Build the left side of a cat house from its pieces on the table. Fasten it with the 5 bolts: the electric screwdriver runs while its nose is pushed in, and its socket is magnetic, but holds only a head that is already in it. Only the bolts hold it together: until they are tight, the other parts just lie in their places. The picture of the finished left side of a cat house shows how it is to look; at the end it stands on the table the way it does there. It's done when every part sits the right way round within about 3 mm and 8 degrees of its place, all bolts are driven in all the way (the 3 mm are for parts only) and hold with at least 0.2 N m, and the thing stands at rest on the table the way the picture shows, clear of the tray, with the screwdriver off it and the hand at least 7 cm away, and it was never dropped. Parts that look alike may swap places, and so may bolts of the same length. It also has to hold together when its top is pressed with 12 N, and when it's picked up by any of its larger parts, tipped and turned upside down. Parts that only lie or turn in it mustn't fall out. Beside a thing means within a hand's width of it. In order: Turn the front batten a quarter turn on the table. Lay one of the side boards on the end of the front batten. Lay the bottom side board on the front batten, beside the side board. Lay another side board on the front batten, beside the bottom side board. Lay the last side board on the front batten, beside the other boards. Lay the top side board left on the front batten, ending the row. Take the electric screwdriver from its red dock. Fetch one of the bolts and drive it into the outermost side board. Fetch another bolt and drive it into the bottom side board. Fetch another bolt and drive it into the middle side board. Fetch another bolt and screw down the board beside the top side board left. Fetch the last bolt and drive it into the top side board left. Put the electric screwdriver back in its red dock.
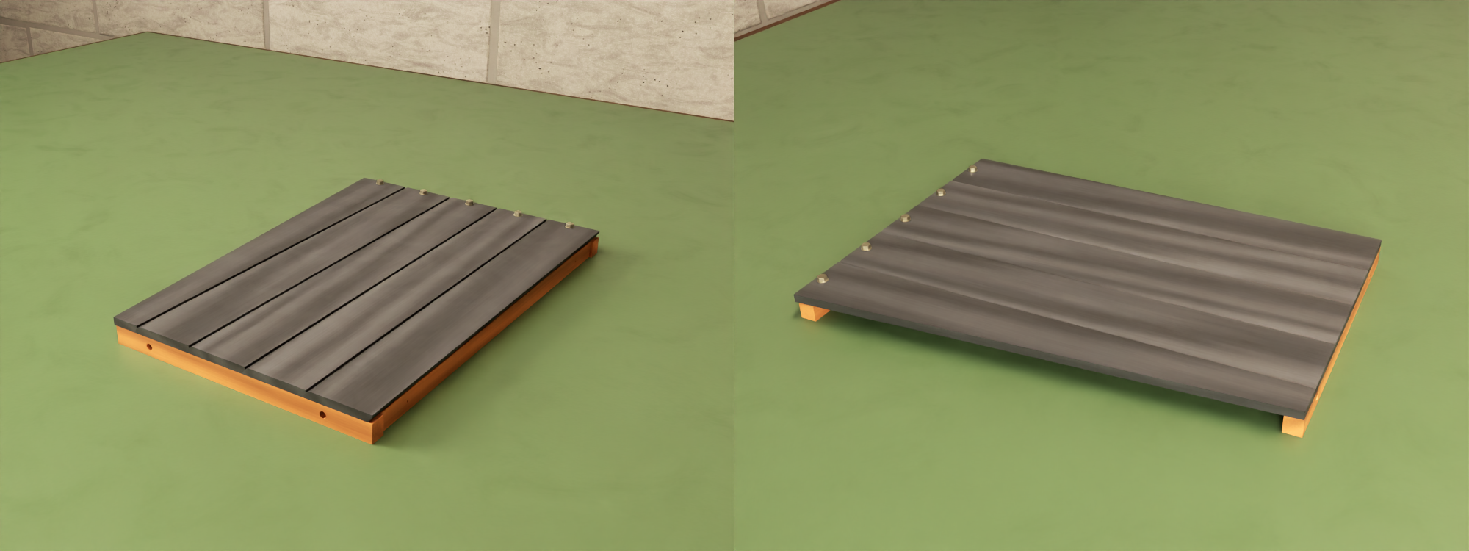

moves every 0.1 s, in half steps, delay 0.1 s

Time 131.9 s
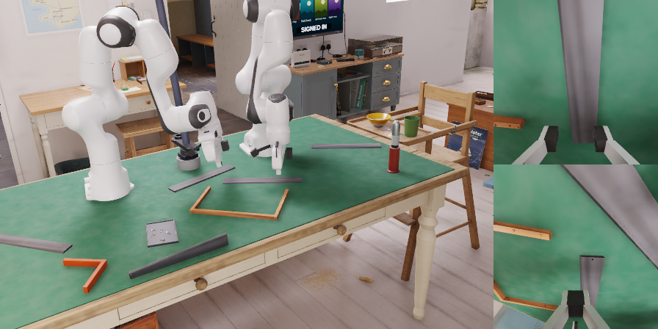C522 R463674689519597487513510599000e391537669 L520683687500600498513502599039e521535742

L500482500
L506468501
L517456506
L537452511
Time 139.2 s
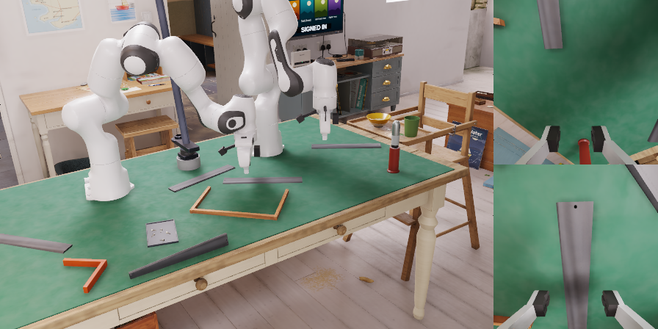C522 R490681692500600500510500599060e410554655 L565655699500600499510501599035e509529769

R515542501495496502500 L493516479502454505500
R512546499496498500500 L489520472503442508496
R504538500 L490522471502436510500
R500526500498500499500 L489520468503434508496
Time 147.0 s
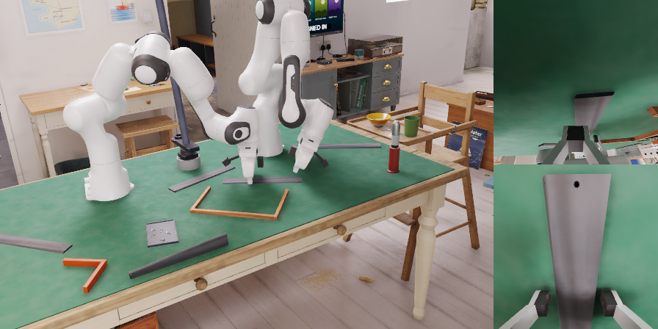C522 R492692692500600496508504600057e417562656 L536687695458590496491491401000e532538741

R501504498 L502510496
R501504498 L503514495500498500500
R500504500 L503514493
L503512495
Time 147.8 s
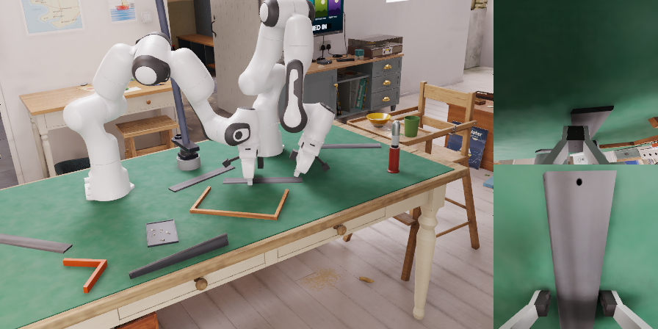C522 R492693692500600496508504600057e418563656 L537690694458590495492491401000e536540738

R500504500
hold
hold
R498506499
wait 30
L500502500
L500504500
L502504501
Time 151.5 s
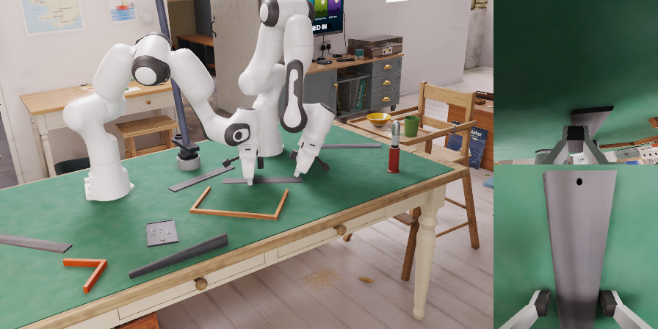C522 R492693692500600497508503600057e418563656 L537691694458590495492491401000e536541737

L502504501
hold
L499504502
hold
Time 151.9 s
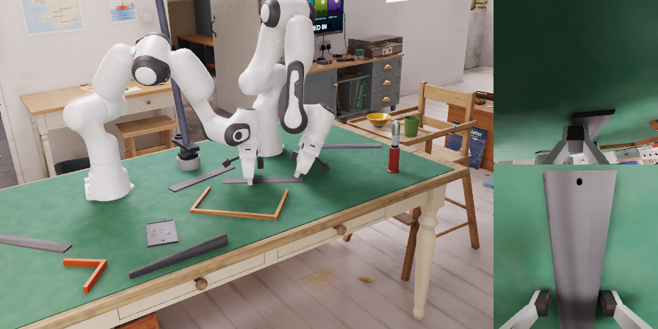C522 R492693692500600497508503600057e418563656 L537691694458590495492491401000e536541737

L499506502
hold
L498506504
L499508506
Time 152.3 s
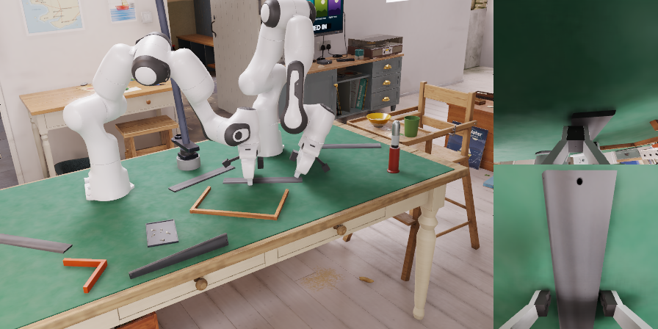C522 R492693692500600497508503600057e418563656 L537691694458591495492491401000e536541737

hold
L499508506
hold
hold
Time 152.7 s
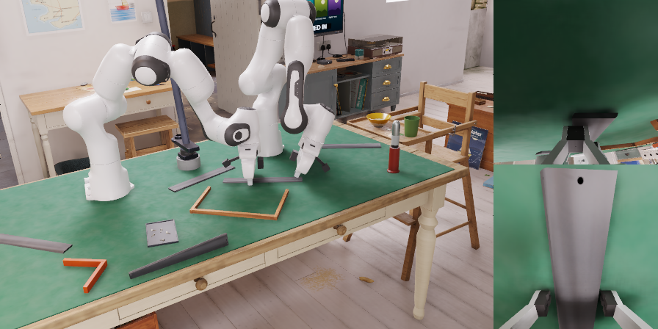C522 R492693692500600497508503600057e418563656 L537691694458591495492490401000e537541737

hold
hold
hold
hold
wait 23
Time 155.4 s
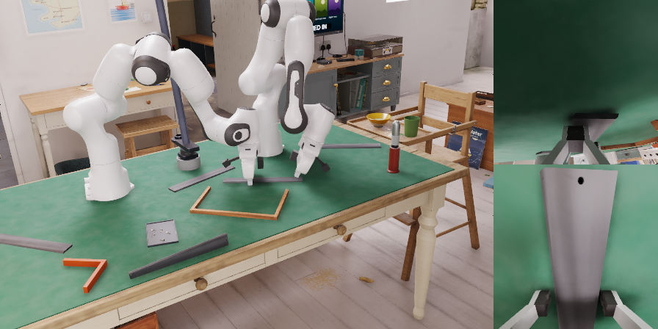C522 R492693692500600497508503600057e418563656 L537691694458591495492491401000e537541737

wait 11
R498504499
R498504499498500499496
hold
hold
R499504497499500502496
hold
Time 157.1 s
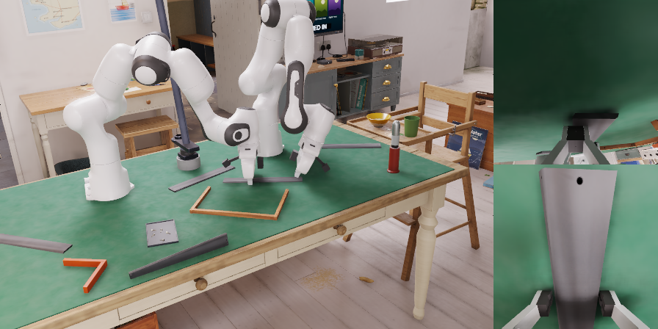C522 R492693692500600497508503600054e418563656 L537691694458591495492491401000e537541737

R499504497498500499496
R499502497498500499500
R499504497499500502496
Re501506494
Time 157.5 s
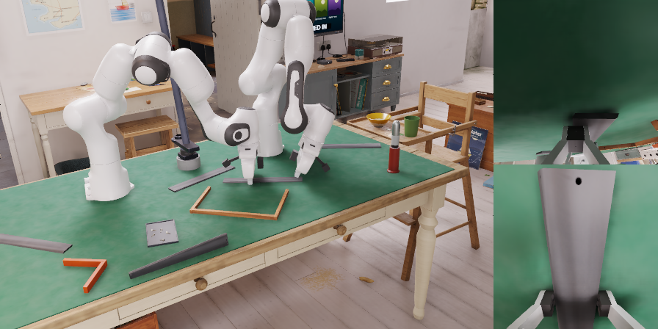C522 R492693692500600497508503600047e418563656 L537691694458591495492491401000e537541737

hold
R500502500498500499500
hold
L498506504
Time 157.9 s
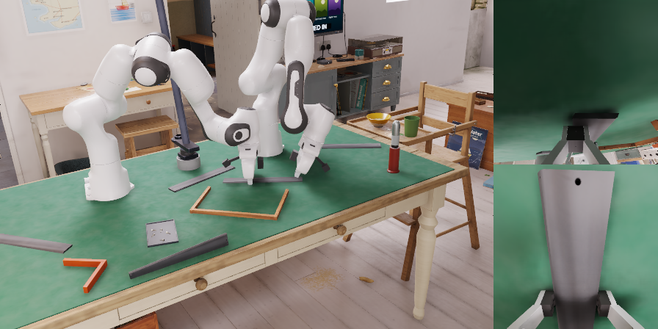C522 R492693692500600497508503600046e418563655 L537691694458591495492491401000e536541737

L500502504
L503494504
R500500500 L509484500
R498494499 L517472497
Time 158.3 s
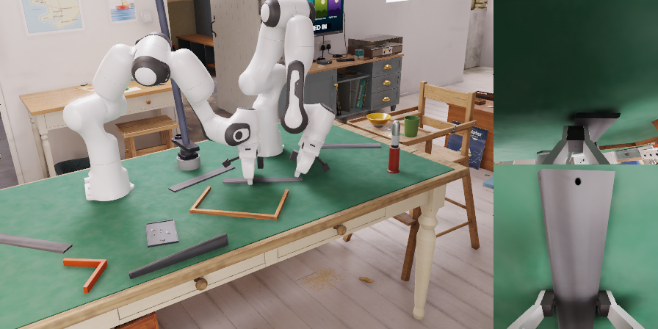C522 R492693692500600496508504600046e418563655 L537691695458590495492491401000e536541738

R498484499 L530460499
R501474498 L539450497
R503464499 L546446498
R502458501 L542446500
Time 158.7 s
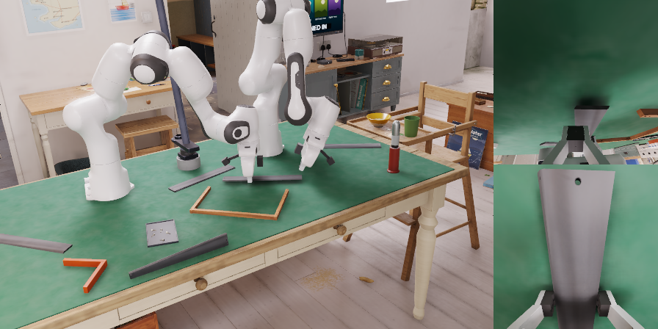C522 R492690692500600496508504600046e416561655 L543683694458591495492491401000e532536744

R502462501 L533456500
R500474500 L523472498
R500488500 L512486499
R502494501
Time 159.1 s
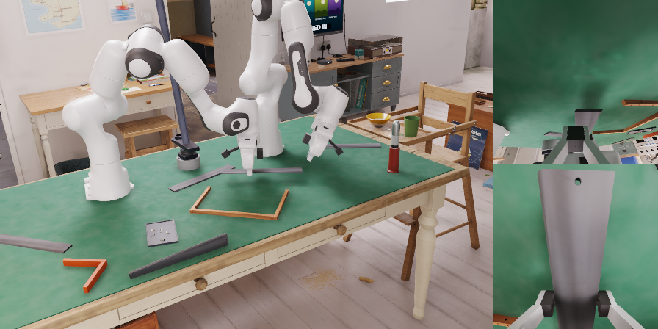C522 R492683692500600496508504600046e412556656 L550674694458591495492491401000e527533750

hold
hold
hold
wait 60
R499500497500496500500 L501498498
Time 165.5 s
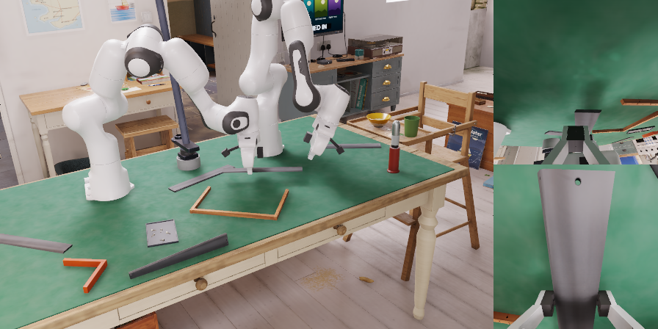C522 R492682692500600496508504600046e412556656 L550673694458590495492491401000e527533751

R497496492500488500500 L502492492502500496500
R495492482499476502500 L507484481502500492500
R495488469501460503500 L513470469501500485500
R494486457501444503500 L520456459501500479500
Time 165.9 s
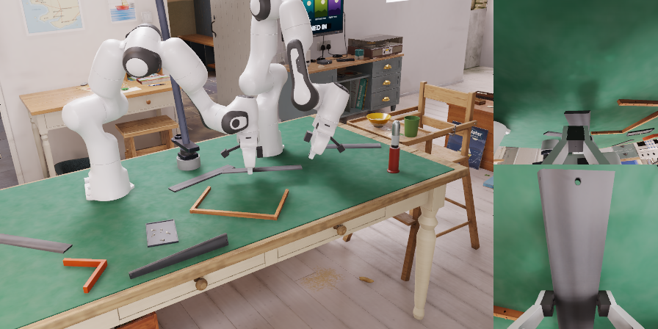C522 R492681689500600496494504600046e411555655 L552671692461592496492492401000e526533751

R493482450501436503500e474496461 L522444446502500472500
R494480448500434504500 L524440441503500470500
R495482446500434504500 L526438437504500469500
R494486448500434504500 L529440441503500470500
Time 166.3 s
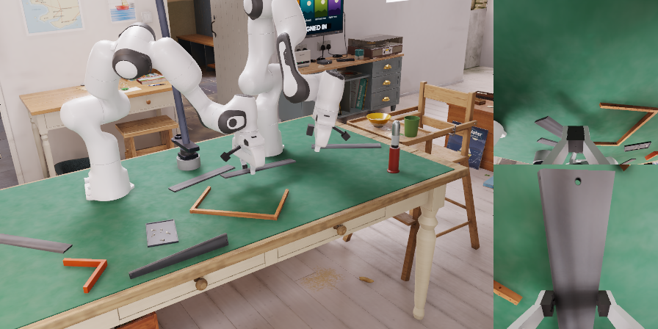C522 R491677679499600496448503586046e406554648 L556659680480598498491496400000e520531755

R492490447498434504500 L524446445501502474500
R492494447498434504500 L519456456501502480500
R492496447501432503500 L509470471500500487500
R492498447503432504500 L506484483500500491500
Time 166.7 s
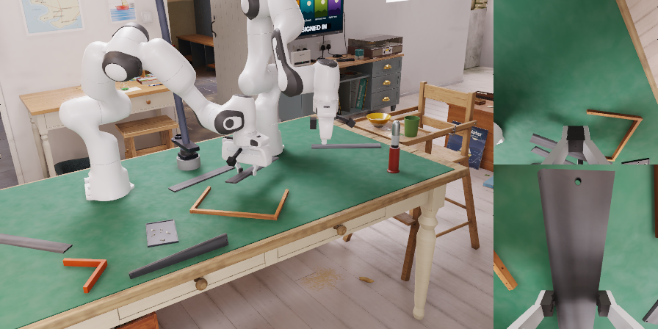C522 R489675668499600495413502550046e401554641 L561649670497600500490500400000e518531756

R492502447500434504500e477514460 L502494492
R491506449500434504500
R490510446500434504500
R492510447500434504500
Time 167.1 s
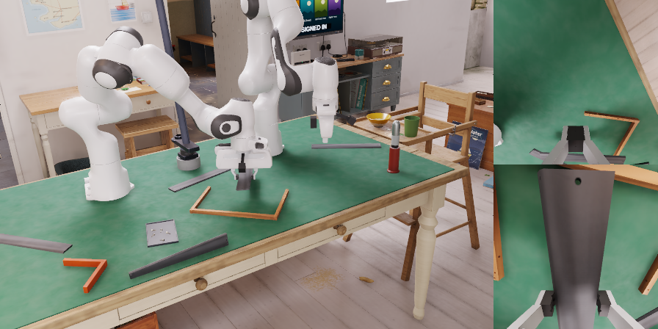C522 R487676657499600495400499501046e396557633 L561647668500600500490500400000e518531756

R494510448501434503500
R497510447501434503500
R499508446500434504500
R503504448500434504500
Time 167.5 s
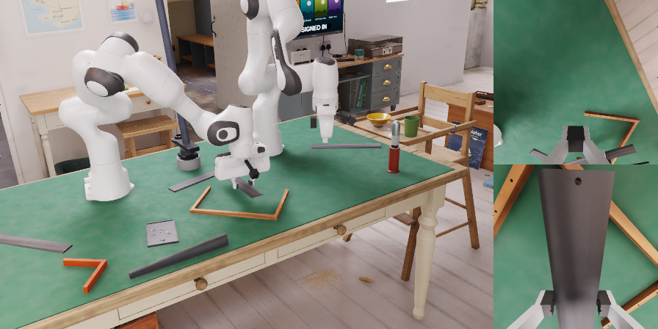C522 R486678646499600495412497452046e392560627 L561647668500600500490500400000e518530756

R507500448500434504500
R510498447500434504500
R513498451500434504500e488526474
R511506454499442502500
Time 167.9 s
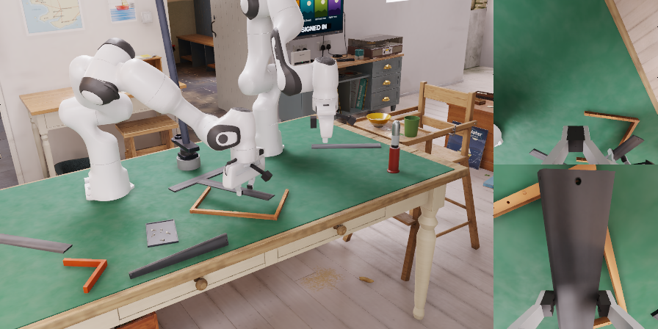C522 R488678635499600494446494416046e390565622 L561647668500600500490500400000e518530756

R509524467499458502500
R507534481499474502500
R503532493499488502500
R501524498 L500500500
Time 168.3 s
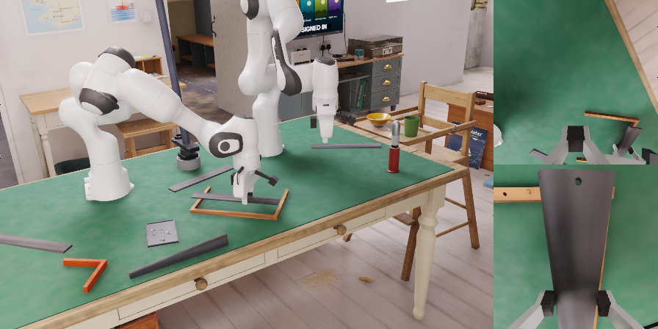C522 R490683629498600494472494404046e390571617 L561647668500600500490500400000e518530756

hold
hold
hold
R500500500500498500500
hold
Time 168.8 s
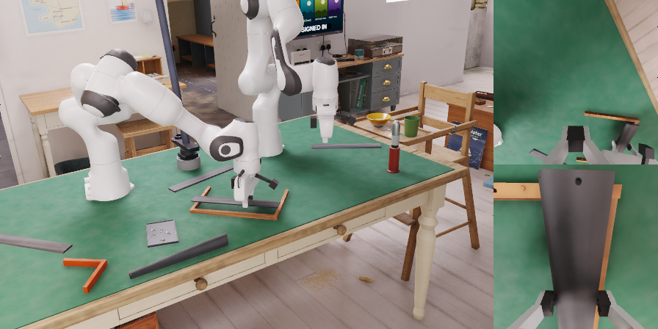C522 R490685629499600493473493404046e391573617 L561647668500600500490500400000e518530756

hold
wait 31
R498504495
R498510486
R496516476
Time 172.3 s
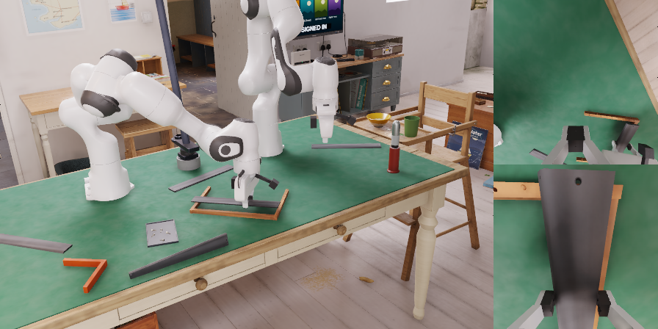C522 R490686628499600493473493404046e391573617 L561647668500600500490500400000e518530756

R495518473
R496516480
R498512490
R499508497
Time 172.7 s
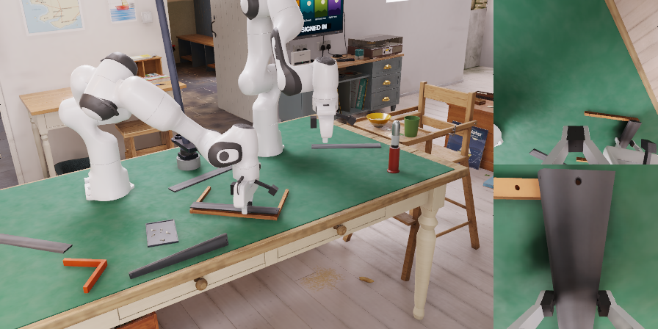C522 R489689624499600494473493404046e390575615 L561647668500600500490500400000e518530756

R500504500
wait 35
R499498502
R499498502500498500500
R501502503
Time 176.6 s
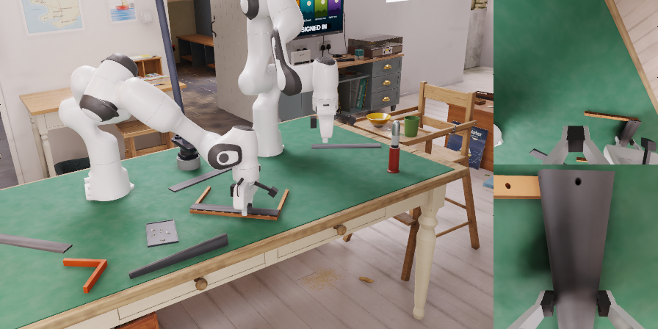C522 R489690623499600493473493404046e391575615 L561647668500600500490500400000e518531756

R501506503
R499506502
R500506500
R500504500500498500500
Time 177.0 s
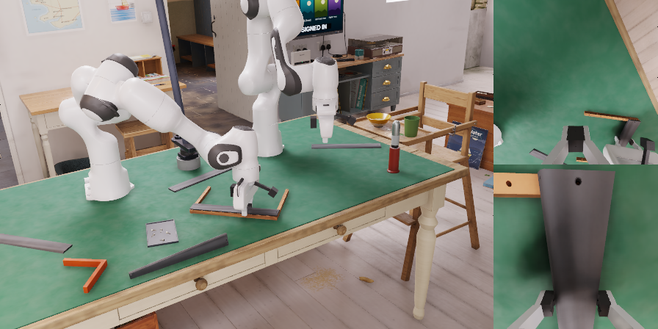C522 R489690624499600493474493404046e391576615 L561647668500600500490500400000e518530756

hold
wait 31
R500504500500498500514
R500504500500498500513
hold
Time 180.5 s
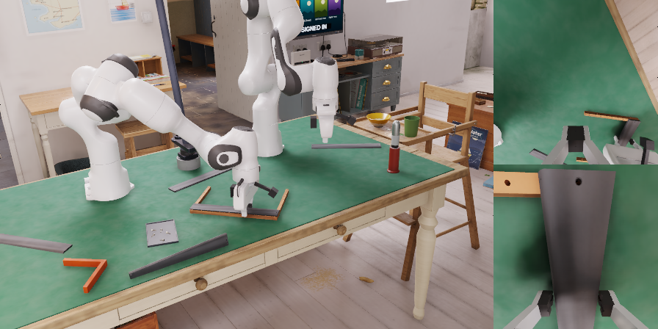C522 R489691624499600494474493404059e391576615 L561647668500600500490500400000e518530756

hold
hold
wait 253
R500494500
R499484502
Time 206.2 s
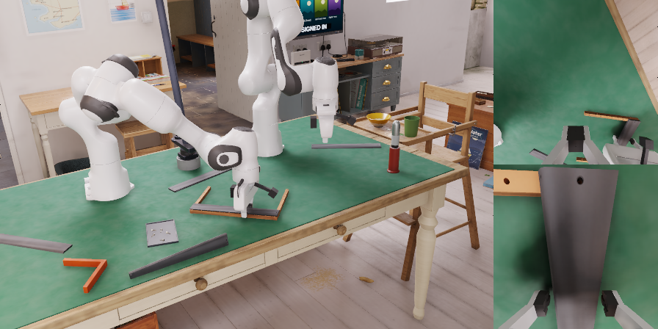C522 R489691624499600494475493404059e391576615 L561647668500600500490500400000e518530756

R496468498500502500500
R491454491502506501500
R477454478501512503505e467472500
R458468467503520504500
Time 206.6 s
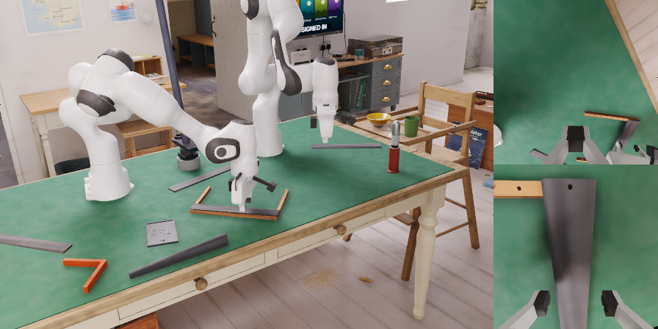C522 R487684622498600494472494404059e388572616 L561647668500600500490500400000e518531756

R439484451505530507500
R424494441507536508500
R415500437507540508500
R410502439505542507500
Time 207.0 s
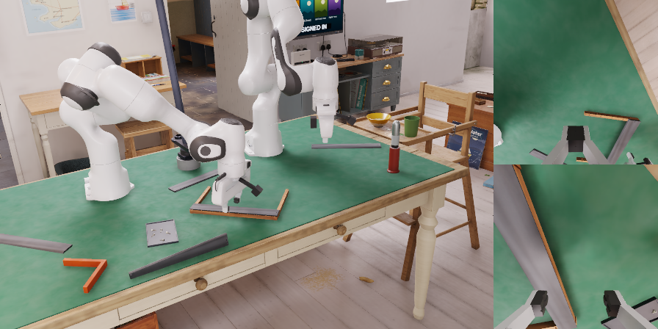C522 R474680612493600498452495413064e379567615 L561647668500600500490500400000e518530756

R409500440505542507500
R410498443505542507500e441482503
R408500447504542506500
R404502449504542506500
